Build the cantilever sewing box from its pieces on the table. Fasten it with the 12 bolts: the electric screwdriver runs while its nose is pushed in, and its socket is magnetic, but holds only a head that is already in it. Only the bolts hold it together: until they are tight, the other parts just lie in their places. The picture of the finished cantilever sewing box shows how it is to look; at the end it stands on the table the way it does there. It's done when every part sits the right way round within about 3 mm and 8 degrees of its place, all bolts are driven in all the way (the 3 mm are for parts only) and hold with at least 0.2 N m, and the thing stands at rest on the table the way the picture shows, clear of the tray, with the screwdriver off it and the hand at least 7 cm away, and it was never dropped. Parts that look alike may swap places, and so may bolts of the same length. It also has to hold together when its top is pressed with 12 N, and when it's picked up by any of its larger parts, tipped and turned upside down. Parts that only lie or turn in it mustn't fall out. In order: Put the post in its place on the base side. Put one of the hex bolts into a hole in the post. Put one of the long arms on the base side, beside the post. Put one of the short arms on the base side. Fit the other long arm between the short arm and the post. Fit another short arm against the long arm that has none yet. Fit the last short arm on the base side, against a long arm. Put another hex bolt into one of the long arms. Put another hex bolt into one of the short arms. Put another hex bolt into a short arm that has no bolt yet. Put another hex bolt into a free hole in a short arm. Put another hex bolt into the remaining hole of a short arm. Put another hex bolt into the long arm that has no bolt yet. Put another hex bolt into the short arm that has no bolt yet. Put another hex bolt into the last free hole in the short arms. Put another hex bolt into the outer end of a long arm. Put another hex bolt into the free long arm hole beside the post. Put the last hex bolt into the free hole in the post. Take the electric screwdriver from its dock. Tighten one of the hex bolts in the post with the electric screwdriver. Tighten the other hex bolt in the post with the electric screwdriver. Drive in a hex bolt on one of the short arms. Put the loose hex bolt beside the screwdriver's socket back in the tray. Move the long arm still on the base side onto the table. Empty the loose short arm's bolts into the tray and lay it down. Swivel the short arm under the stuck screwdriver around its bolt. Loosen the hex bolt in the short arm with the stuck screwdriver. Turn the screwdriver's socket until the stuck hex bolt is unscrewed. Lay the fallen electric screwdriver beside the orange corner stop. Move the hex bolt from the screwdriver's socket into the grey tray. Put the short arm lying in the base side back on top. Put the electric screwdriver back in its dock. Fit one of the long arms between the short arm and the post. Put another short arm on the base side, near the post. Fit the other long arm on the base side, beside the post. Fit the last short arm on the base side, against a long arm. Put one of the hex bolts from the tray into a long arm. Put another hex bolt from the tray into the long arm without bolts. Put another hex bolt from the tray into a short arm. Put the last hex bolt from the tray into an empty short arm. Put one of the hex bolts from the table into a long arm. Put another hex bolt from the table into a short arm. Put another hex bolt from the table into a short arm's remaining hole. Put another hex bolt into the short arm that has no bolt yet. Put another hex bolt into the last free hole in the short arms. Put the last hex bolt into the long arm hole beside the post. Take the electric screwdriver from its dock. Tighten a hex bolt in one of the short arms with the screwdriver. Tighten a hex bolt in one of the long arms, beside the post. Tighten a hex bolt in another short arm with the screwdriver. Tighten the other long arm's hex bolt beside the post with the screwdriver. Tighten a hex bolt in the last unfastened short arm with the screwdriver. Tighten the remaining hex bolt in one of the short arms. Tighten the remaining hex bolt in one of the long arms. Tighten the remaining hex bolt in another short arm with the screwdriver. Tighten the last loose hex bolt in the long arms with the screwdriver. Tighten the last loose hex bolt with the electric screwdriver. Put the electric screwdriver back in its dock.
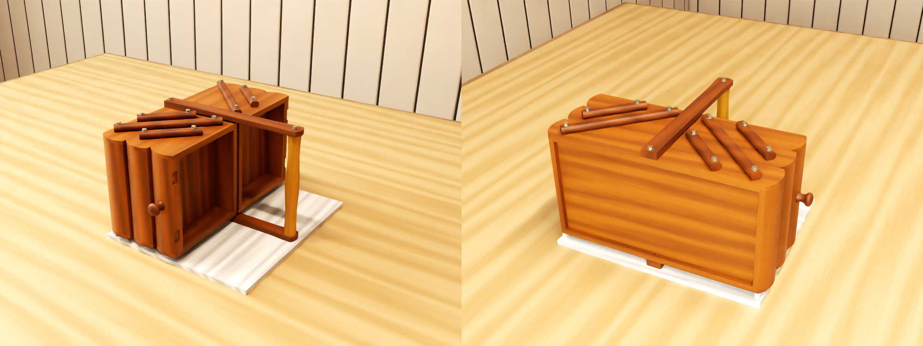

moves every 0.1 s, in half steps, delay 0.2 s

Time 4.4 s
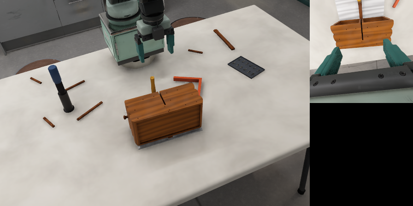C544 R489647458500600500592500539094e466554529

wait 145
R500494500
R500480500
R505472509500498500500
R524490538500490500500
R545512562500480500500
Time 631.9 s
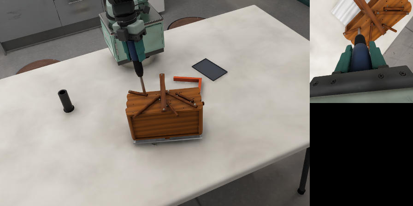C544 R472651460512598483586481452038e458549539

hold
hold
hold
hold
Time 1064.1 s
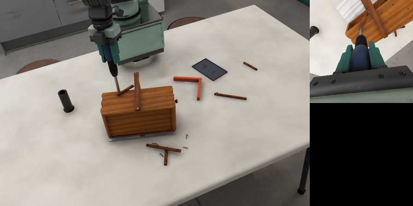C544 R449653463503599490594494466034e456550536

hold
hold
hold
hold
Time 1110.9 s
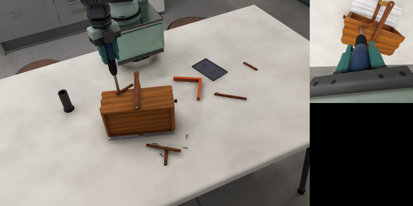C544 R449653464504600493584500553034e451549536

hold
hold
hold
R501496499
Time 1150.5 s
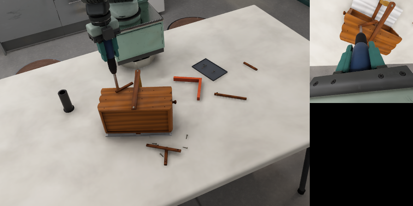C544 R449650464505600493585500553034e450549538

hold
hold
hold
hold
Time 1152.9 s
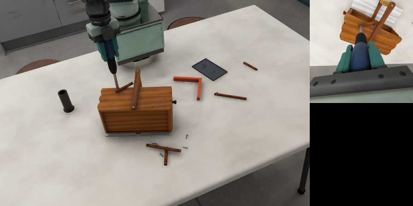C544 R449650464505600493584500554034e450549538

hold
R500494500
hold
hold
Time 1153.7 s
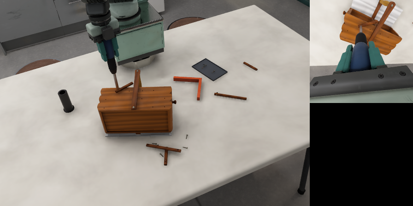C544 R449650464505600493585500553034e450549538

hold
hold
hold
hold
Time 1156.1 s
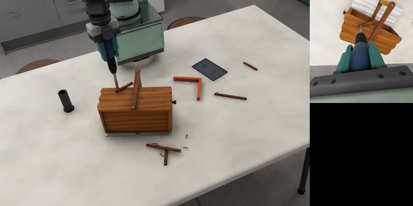C544 R449650464505600493584500554034e450549538

hold
hold
hold
hold
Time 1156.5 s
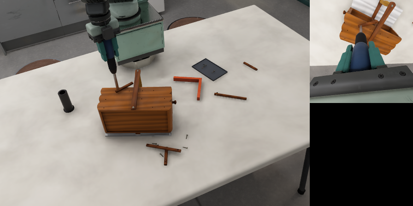C544 R449650464505600493584500554034e450549538

hold
hold
hold
hold
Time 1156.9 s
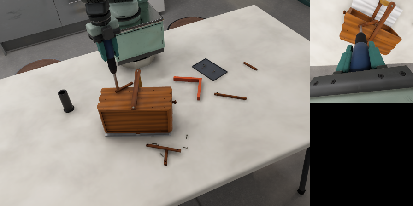C544 R449650464505600493584500553034e450549538

hold
hold
hold
hold
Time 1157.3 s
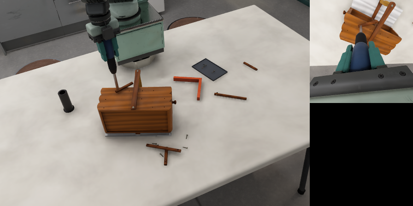C544 R449650464505600493584500554034e450549538

hold
hold
hold
hold
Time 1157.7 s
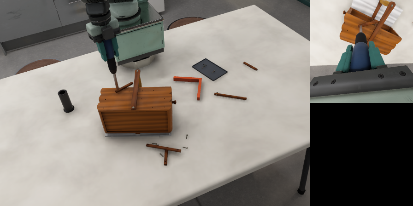C544 R449649464505600493584500554034e450549538

hold
R501492501
hold
hold
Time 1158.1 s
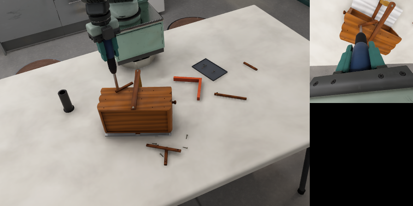C544 R449649464505600493584500553034e450549538

hold
hold
hold
hold
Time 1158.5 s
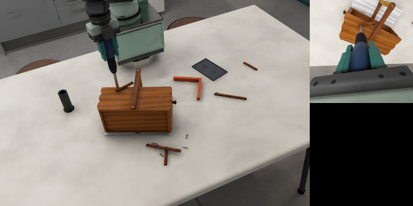C544 R449649464505600493584500553034e450549538

R500494500
hold
hold
hold
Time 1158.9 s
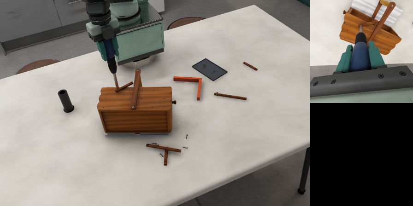C544 R449649464504600493585500553034e450549538

hold
hold
hold
hold
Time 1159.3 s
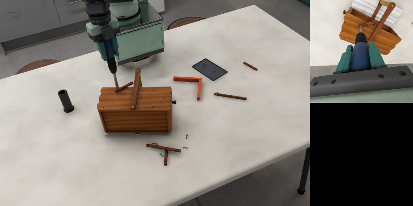C544 R449649464505600493584500554034e450549538

hold
hold
hold
hold
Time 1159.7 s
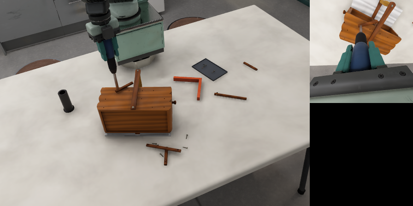C544 R449649464505600493584500554034e450549538

hold
hold
R500494500
hold
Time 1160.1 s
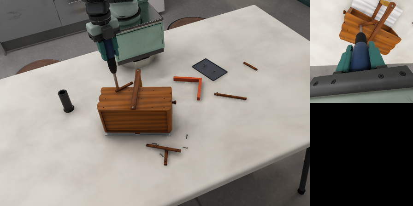C544 R449649464505600493585500553034e451549538

hold
hold
hold
hold
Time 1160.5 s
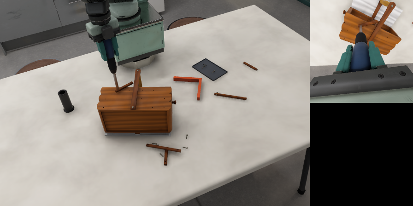C544 R449649464505600493584500554034e450549538

hold
hold
hold
hold
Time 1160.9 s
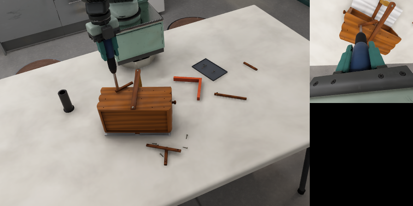C544 R449649464505600493585500553034e450549538

hold
hold
hold
hold
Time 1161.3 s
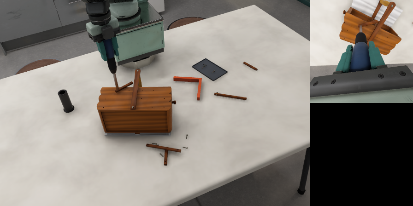C544 R449649464504600493584500554034e450549538

hold
hold
hold
hold
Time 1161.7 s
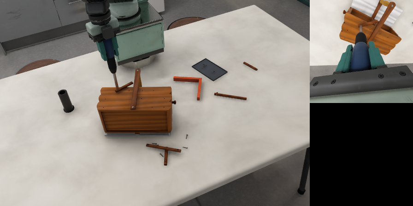C544 R449649464504600493584500553034e450549538

hold
hold
hold
hold
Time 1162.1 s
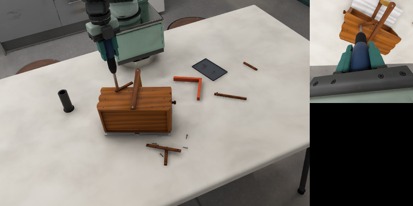C544 R449649464505600493585500553034e450549538

hold
hold
hold
hold
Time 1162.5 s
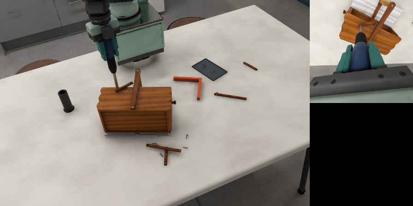C544 R449649464505600493584500554034e450549538

hold
hold
hold
hold
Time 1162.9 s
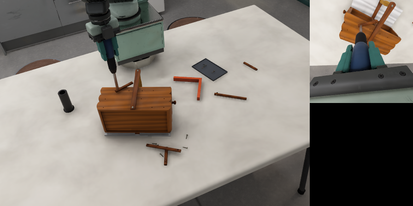C544 R449649464504600492584500553034e450549538

hold
R501494499
hold
R500492500
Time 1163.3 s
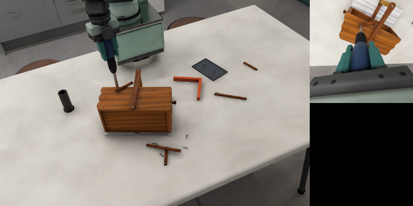C544 R449649464505600493584500554034e450549538

hold
hold
hold
hold
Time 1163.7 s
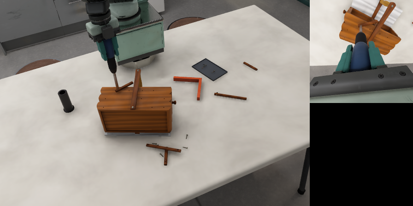C544 R449649464505600493584500554034e450549538

hold
hold
hold
hold
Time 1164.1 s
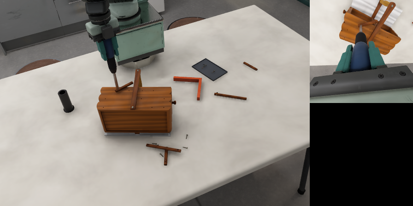C544 R449649464505600493584500554034e450549538

hold
hold
hold
hold
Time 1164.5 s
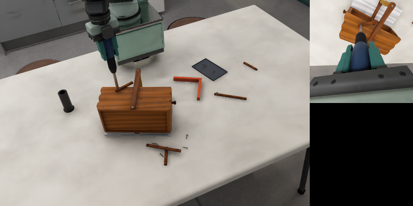C544 R449649464505600493584500554034e450549538

hold
hold
hold
hold
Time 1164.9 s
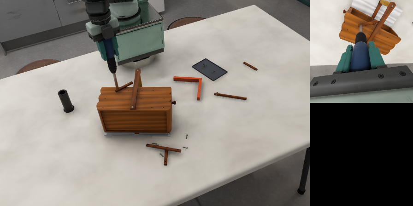C544 R449649464505600493584500554034e450549538

hold
hold
hold
hold
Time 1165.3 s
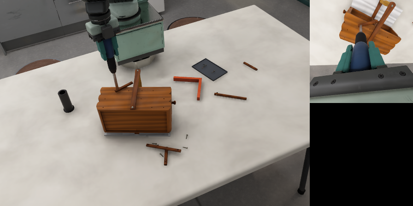C544 R449649464504600492585500553034e450549538

hold
hold
hold
hold
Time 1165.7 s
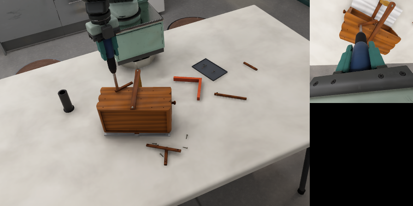C544 R449649464505600493584500554034e450549538

hold
hold
hold
hold
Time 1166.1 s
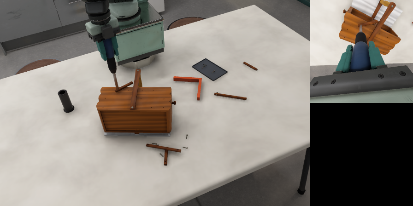C544 R449649464504600493584500553034e450549538

hold
hold
hold
hold
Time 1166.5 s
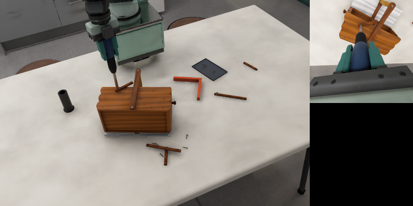C544 R449649464505600493584500554034e450549538

hold
hold
hold
hold
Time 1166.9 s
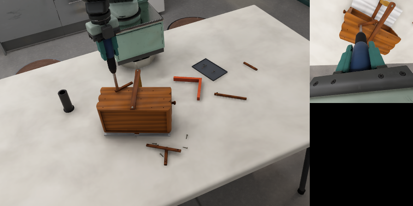C544 R449649464504600493585500553034e450549539

hold
hold
hold
hold
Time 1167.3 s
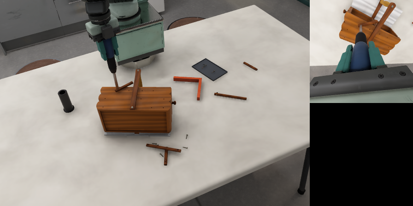C544 R449649464504600493584500554034e450549538

hold
hold
hold
hold
